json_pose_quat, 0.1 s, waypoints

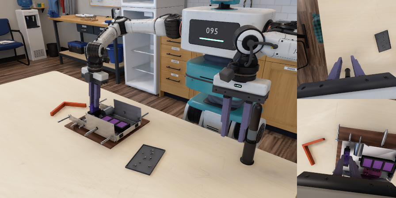R 400 -442 82, 7 -10 -99, -9 99 -11, 19. L 415 234 206, 0 0 -100, 10 -100 0, 37. Base. Camera 990 442 577, -67 -61 -42, -67 74 -1
{"right": {"position": [0.400, -0.442, 0.082], "rotation": [0.033, -0.049, 0.997, -0.051], "gripper": 0.019}, "left": {"position": [0.415, 0.234, 0.206], "rotation": [0.000, -0.999, -0.049, -0.001], "gripper": 0.037}, "base": [0.000, 0.000, 0.000]}

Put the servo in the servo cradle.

{"right": {"position": [0.402, -0.447, 0.080], "rotation": [0.004, -0.049, 0.999, -0.006], "gripper": 0.009}, "left": {"position": [0.415, 0.233, 0.206], "rotation": [0.001, -0.999, -0.043, 0.000]}}
